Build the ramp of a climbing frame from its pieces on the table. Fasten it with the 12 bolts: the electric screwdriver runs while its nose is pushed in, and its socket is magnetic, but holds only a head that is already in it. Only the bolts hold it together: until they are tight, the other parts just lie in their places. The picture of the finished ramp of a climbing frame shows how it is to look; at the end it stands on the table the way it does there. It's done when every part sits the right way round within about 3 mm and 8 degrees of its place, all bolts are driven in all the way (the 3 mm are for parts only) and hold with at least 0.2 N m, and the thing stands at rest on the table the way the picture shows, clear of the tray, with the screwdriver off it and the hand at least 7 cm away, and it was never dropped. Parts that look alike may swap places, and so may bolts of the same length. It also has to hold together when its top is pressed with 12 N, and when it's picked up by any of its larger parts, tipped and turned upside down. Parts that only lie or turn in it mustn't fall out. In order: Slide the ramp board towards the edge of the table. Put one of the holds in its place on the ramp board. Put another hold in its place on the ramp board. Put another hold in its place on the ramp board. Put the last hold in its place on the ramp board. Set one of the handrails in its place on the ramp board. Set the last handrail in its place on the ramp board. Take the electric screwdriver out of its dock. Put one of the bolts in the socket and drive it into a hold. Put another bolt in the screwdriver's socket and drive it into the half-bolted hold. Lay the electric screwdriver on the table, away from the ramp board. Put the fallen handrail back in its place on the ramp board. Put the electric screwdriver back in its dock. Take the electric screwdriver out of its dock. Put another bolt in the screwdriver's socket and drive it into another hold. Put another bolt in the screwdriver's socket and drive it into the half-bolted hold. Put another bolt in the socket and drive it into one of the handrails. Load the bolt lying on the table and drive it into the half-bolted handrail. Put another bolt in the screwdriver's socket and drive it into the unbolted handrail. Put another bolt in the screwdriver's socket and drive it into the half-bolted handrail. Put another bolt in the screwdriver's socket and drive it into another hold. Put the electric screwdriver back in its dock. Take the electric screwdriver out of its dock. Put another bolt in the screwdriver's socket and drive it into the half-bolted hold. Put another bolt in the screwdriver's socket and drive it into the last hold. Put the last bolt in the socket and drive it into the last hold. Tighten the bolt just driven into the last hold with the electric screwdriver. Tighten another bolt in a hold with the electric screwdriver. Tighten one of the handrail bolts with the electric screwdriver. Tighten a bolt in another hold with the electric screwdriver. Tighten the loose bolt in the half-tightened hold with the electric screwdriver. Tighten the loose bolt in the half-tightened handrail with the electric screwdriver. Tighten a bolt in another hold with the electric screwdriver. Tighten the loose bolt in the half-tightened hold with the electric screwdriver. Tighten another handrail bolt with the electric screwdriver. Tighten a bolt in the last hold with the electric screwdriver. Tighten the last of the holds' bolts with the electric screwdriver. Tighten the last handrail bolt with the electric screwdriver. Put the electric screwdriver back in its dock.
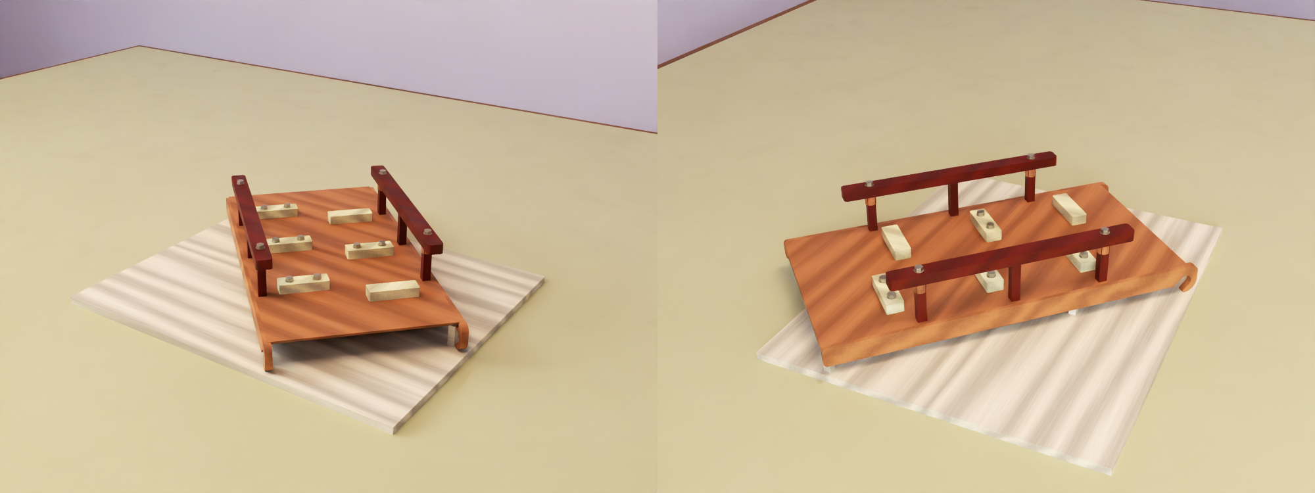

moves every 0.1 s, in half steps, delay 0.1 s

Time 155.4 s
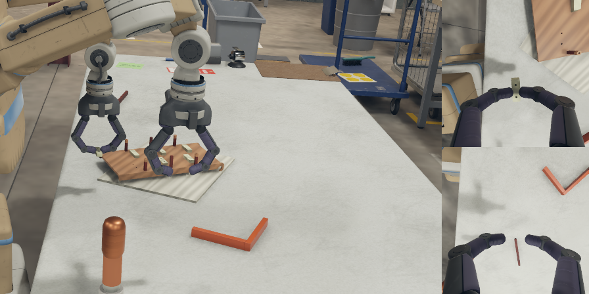C521 R494627549500600500593500537030t500476630i500523631e473541501 L444658639500600500595500531008t500514630i500489630e430564685

B493467494
B491458492
B489452490
B486444489
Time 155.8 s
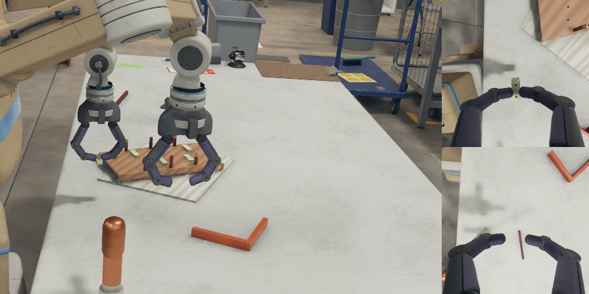C521 R494626537500600500594500535030t500476630i500523631e473542487 L446657628500600500595500530008t500514630i500489630e434564671

B485440488
B485438488
B486439488
B487443489
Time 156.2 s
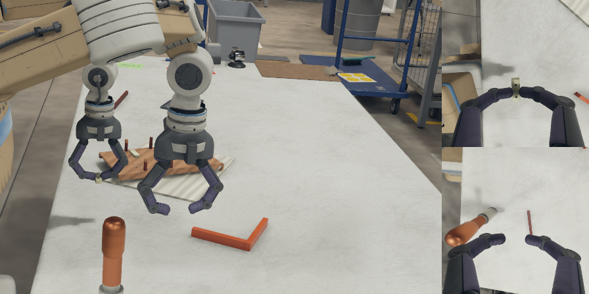C521 R495626510500600500595500532030t500476630i500523631e472542460 L449657603500600500596500527008t500514630i500489630e439564645

B488449490
B489456491
B491465492
B494475495
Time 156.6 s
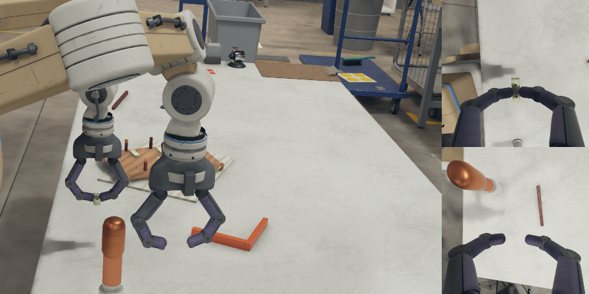C521 R495627481500600500596500529030t500476630i500523631e471542436 L453657575500600500597500524008t500514630i500489630e443564622

B497486497
hold
hold
hold
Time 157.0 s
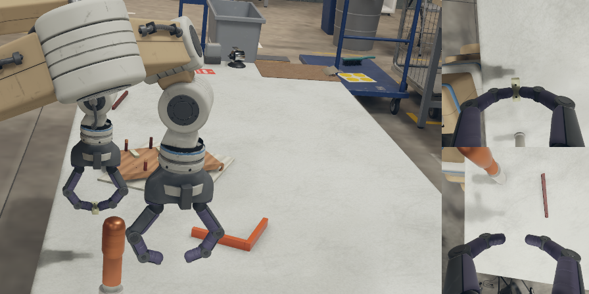C521 R495627473500600500596500528030t500476630i500523631e470541428 L453657567500600500597500523008t500514630i500489630e444564615

L497496496
L497496496500500500500
hold
hold
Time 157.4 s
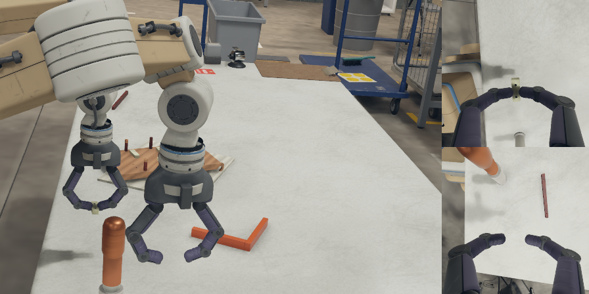C521 R495627473500600500596500528030t500476630i500523631e470542427 L453657567500600500597500523008t500514630i500489630e444564614

hold
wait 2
Li500507496
hold
hold
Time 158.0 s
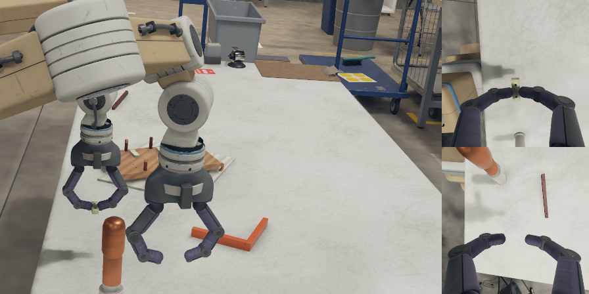C521 R495627473500600500596500528030t500476630i500523631e470542428 L453657568500600500597500523008t500514630i500489630e444564614

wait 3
L498498502
L497498507
L500498522500498500500
L502498540
L502500565500496500500
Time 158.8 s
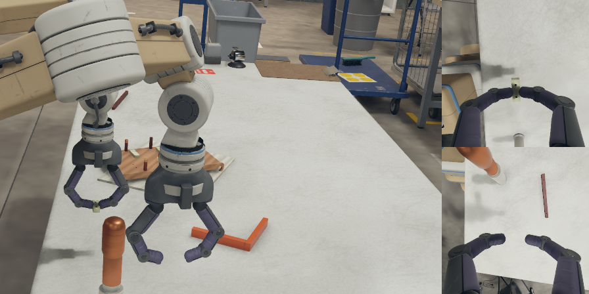C521 R495627473500600500596500528030t500476630i500523631e470542428 L454657570500600500597500523008t500514630i500489630e444564616

L504500585500494500500
L505498599500492500500
L506498607500492500500
L506498609500492500500
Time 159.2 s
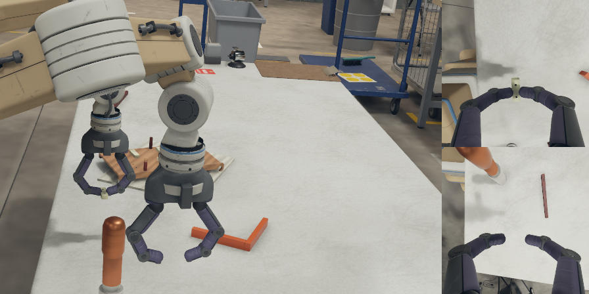C521 R495627473500600500596500528030t500476630i500523631e470542428 L455658588500600500596500528008t500514630i500489630e437564630

L509502610502492500500
L508502604502492498500e449498552
L508502606502492498500
L508502604502492500500
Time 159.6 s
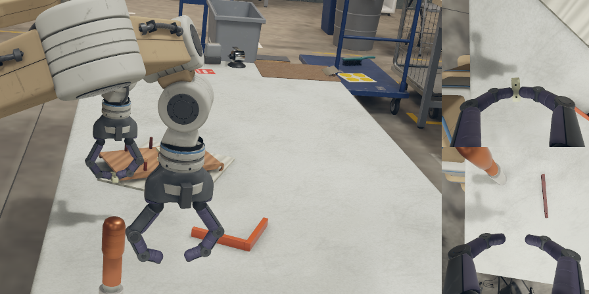C521 R495626473500600500596500528030t500476630i500523631e470541427 L457658608500600500595500532008t500514630i500489630e425565644

L506504605502492500500
L505500603500492500500
L504498605500492500500t500496498
L503498603502492500500
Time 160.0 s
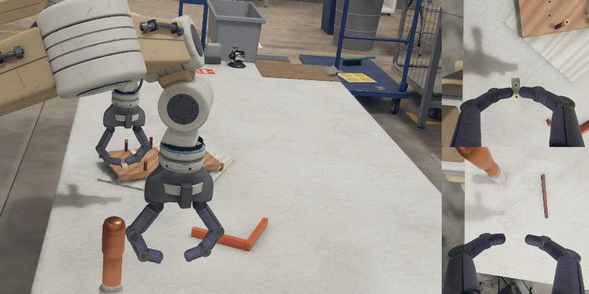C521 R495626473500600500596500528030t500476630i500523631e470541428 L459659632500600499592501538008t500514630i500489630e416566651

L506498607502492498500
L507500602502492498500
L507500602502492500500
L507504588
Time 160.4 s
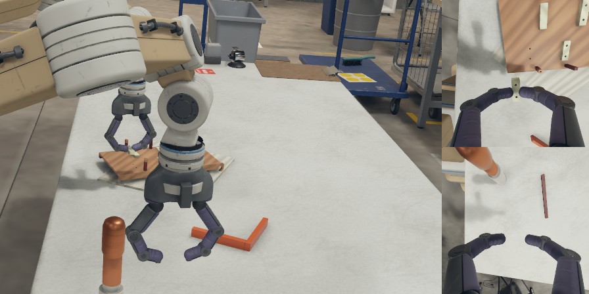C521 R495626473500600500596500528030t500476630i500523631e470541428 L460660652500600499590500543008t500514630i500489630e411567654

L504508575502496500500
L503518548
L501526526504498499500
L500534510
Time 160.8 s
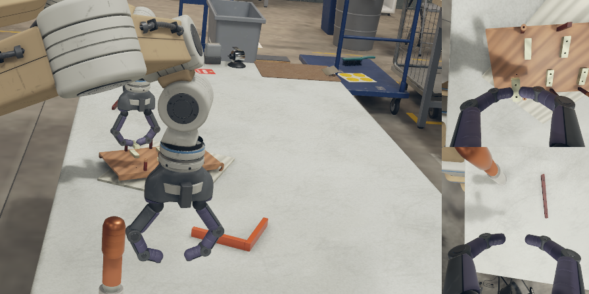C521 R495626473500600500596500528030t500476630i500523631e470541428 L462662668500600499589501546008t500514630i500489630e414569653

L498534502502498500500
L497530496
L497522496
L497512496
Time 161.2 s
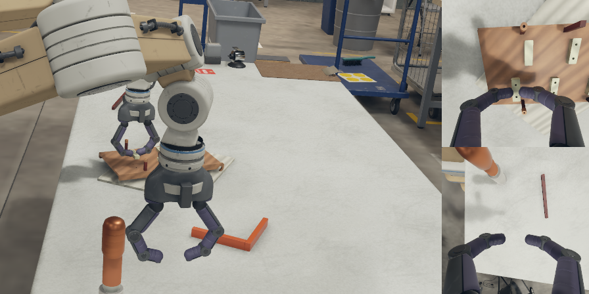C521 R495626473500600500596500528030t500476630i500523631e470541428 L462670669499600500589501546008t500514630i500489630e416574652

hold
L499498496
hold
hold
hold
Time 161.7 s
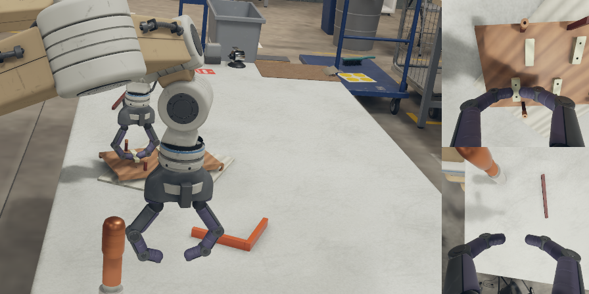C521 R495626473500600500596500528030t500476630i500523631e470541428 L462672669500600500589500546008t500514630i500489630e416575652

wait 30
L497500496
L499504492
L500510488
L503514485
L502512489
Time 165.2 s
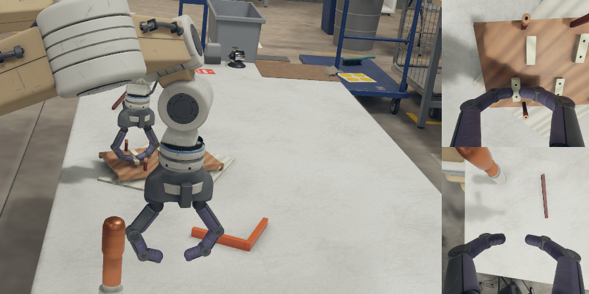C521 R495626473500600500596500528030t500476630i500523631e470541428 L462673668499600500589500546008t500514630i500489630e416576652

L499506494500502498500
hold
L498498498
hold
